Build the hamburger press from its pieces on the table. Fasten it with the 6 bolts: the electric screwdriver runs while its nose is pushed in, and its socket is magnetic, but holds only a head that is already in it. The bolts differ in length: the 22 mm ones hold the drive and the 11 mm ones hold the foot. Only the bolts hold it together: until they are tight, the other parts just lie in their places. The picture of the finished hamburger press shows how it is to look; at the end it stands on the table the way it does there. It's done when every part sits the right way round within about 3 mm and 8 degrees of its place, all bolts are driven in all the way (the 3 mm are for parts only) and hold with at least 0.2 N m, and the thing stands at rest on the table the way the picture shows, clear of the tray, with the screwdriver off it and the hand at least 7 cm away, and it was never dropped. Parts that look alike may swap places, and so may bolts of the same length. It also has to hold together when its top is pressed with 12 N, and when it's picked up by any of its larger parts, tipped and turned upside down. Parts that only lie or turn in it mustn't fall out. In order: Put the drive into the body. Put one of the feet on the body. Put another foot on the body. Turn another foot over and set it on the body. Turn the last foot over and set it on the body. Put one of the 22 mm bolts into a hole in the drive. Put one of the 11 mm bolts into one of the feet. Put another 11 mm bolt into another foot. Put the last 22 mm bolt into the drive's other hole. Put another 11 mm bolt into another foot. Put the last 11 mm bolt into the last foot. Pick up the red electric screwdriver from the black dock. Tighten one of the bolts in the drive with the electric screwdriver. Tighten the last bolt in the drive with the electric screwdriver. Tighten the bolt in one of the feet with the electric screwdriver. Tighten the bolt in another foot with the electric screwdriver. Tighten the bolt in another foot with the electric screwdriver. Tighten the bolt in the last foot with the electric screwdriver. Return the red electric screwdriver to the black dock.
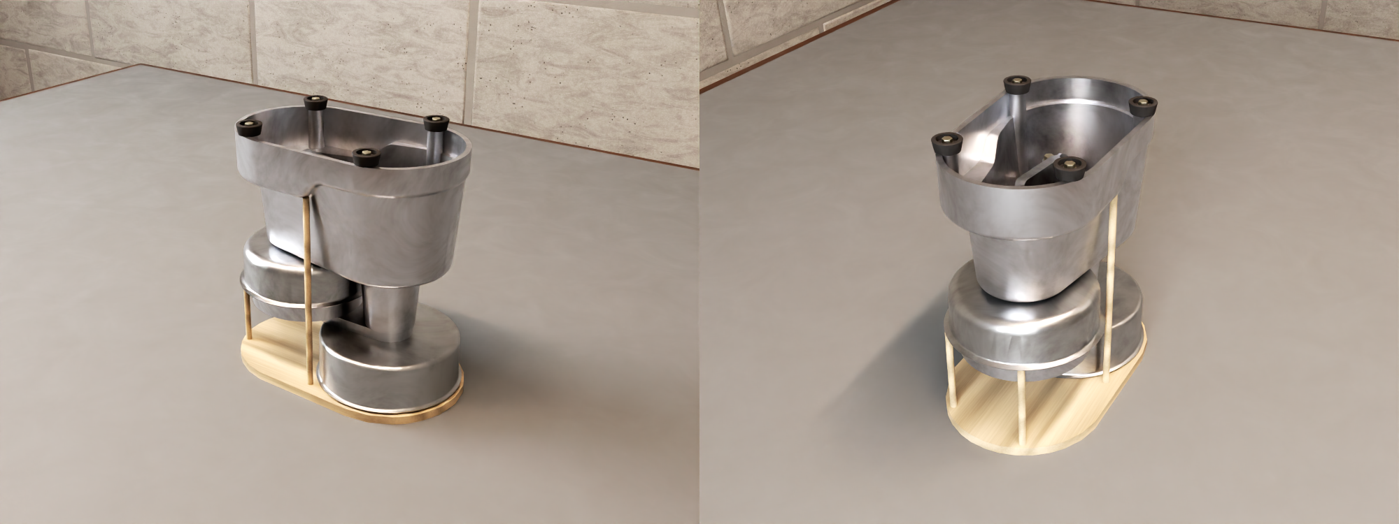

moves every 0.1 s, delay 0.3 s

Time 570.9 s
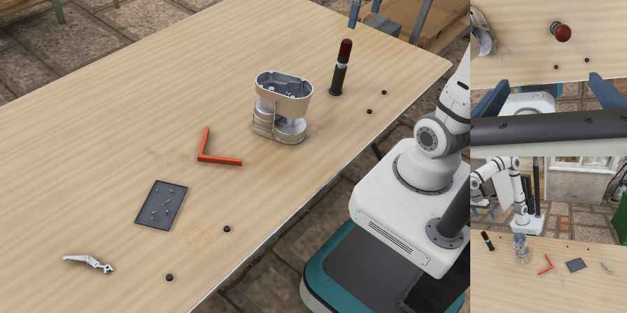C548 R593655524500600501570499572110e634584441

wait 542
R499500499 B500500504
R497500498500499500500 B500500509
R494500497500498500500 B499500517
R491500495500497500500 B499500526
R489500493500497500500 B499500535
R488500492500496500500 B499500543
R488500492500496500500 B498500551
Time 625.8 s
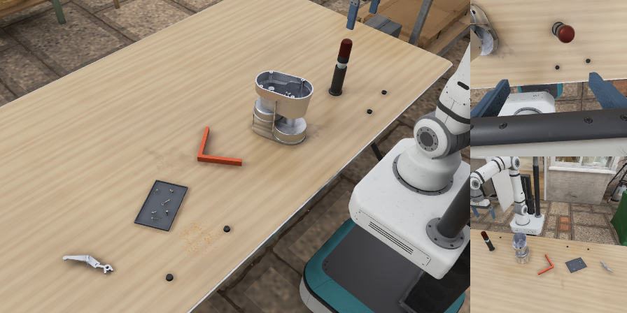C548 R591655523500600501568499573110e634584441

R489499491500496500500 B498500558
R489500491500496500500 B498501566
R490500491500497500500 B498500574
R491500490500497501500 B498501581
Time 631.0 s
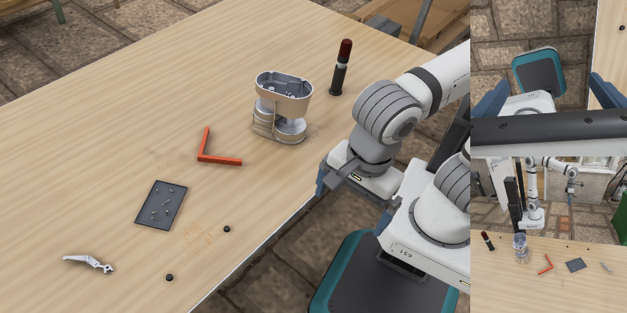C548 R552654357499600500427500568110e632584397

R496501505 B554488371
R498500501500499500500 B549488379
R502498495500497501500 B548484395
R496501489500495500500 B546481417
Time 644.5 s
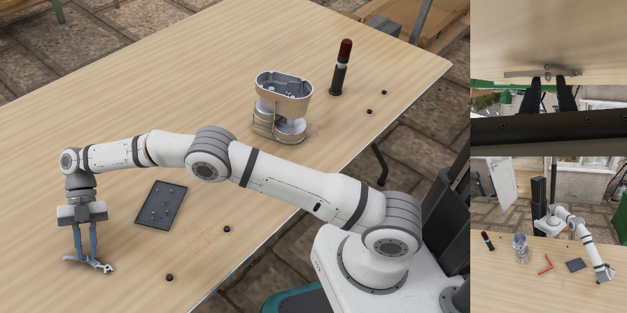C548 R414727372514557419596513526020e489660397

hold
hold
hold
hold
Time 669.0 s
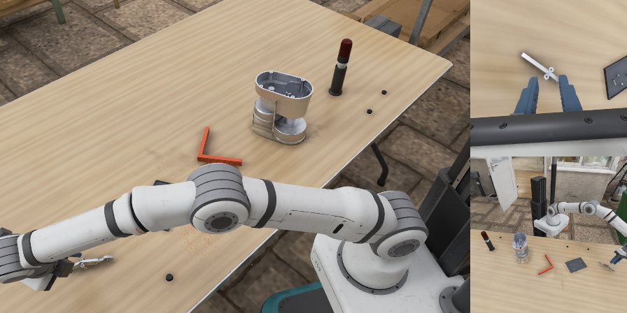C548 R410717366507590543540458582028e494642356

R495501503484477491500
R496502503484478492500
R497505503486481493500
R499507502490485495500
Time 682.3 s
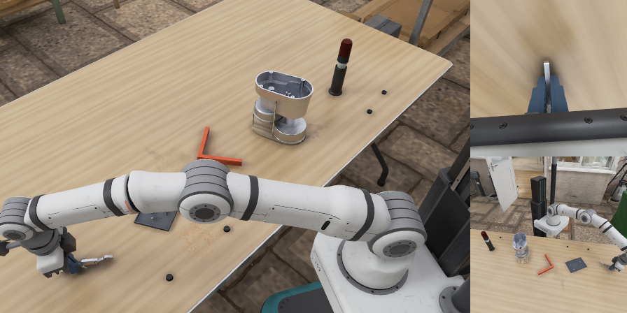C548 R407730368517598506471499596005e488654368

R520462520499507505500
R525464525499507505500
R529468530499507504500
R532472532499506503500
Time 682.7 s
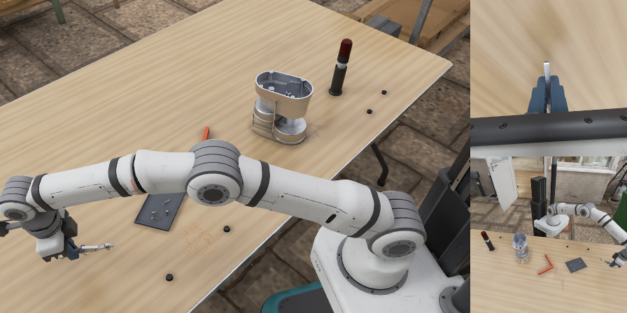C548 R410717372513599504477499597005e493640370

R533475533500505503500
R534476534500505503500
R535477535500505503500
R536479535500505503500
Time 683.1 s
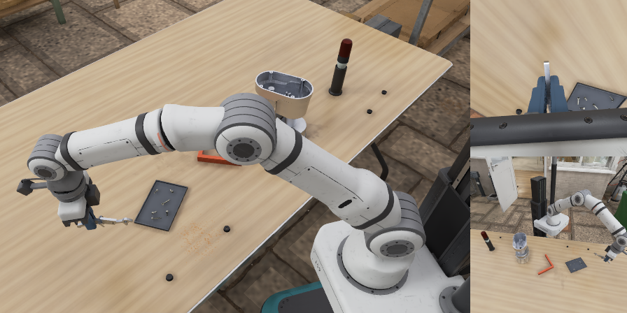C548 R422704384506600501487500599005e507620376

R537481535500505503500
R537483536500504503500
R537484537500504503500
R537484536500504502500
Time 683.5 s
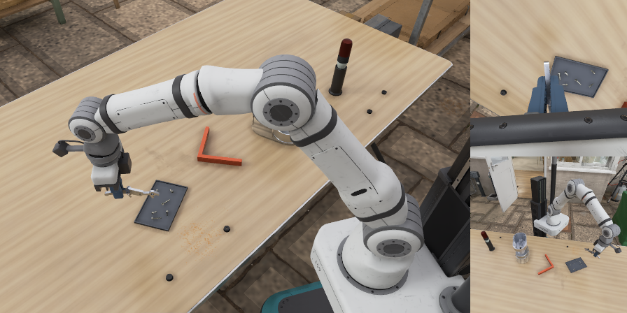C548 R437694399501600500494500600005e522606382

R537484535500505502500
R536485535501505502500
R536485535501504502500
R537485535500504503500
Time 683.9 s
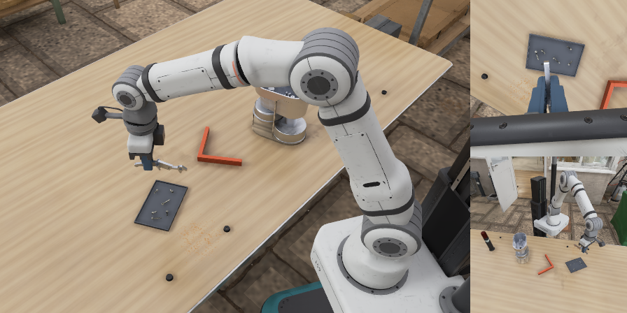C548 R452687414496600500500500600005e537597386

R537486535500504503500
R537486536501504502500
R537488536501504502500
R538489537501504502500
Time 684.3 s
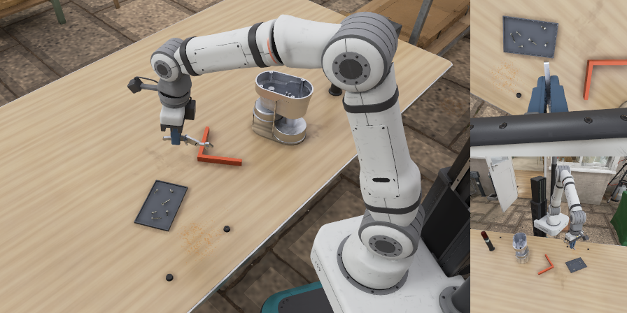C548 R468681429492600501507500600005e550592388

R539489537501505503500
R538489536501505503500
R538490536501504503500
R538492536501504502500
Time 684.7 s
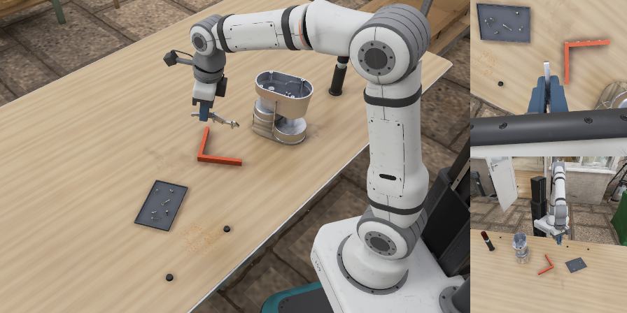C548 R482677443489599502512500599005e560589389

R539492537501505502500
R539492538501506503500
R539493539501506504500
R538494538501506504500
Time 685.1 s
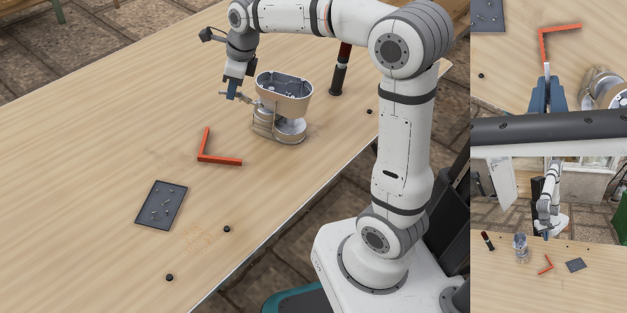C548 R501672460484599504519499598005e567587390

R538496537502506504500
R539499536502507504500
R536504532502509505500
R529509528503510506500
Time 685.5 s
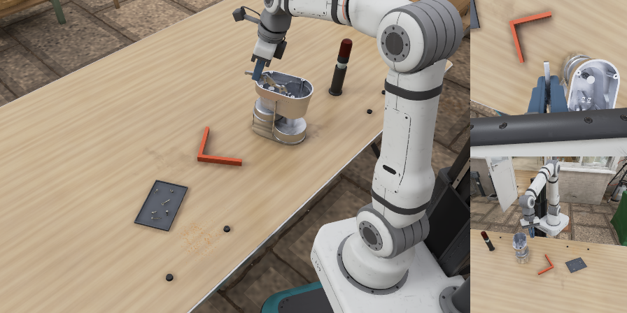C548 R517669476478597506527500596005e571588393

R518511518503508504500
R509511509502504502500
R502507502501502501500
hold
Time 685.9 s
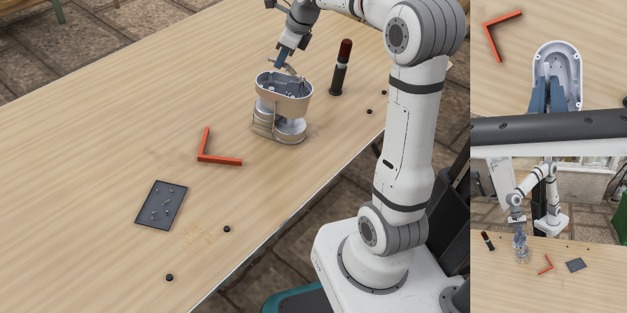C548 R532670490472595512539500592005e575589398

hold
R500500500
hold
hold
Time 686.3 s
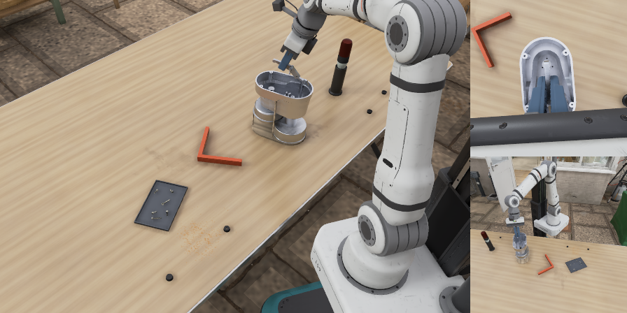C548 R534674493470594515543499590005e575589399

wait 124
R500501500
R500503499
R499507498499500500500
R499512498
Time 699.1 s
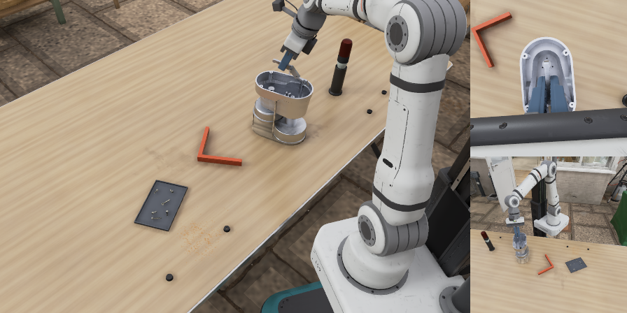C548 R534674493470594515543499590005e575589399

R499518499
R499522499500500501500
R500523499
R501520500
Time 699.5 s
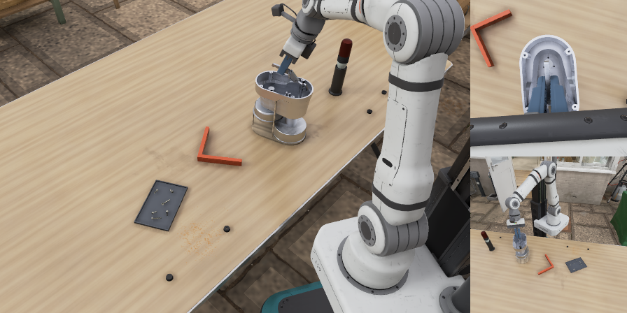C548 R534677492470594514543500590005e575589400

R500515500
R500508500
R500504500
hold
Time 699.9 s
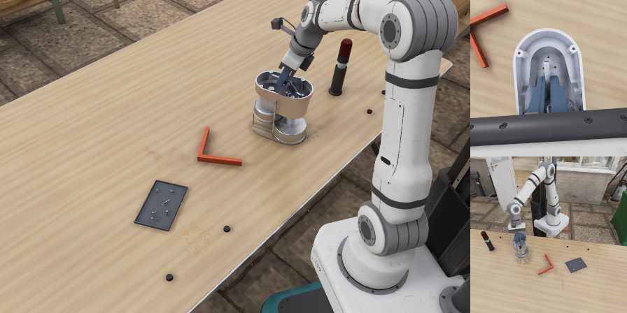C548 R534687492469594514543501590005e574590403

hold
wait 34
R500501499
R500502499
R500503500
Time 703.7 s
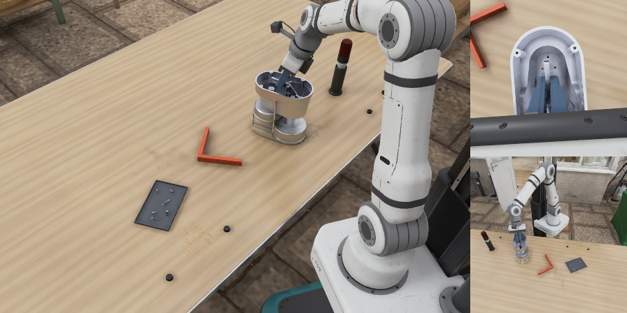C548 R534689492469594514543500590005e574591404

R500504500
R500504500
R500503500
R500502500
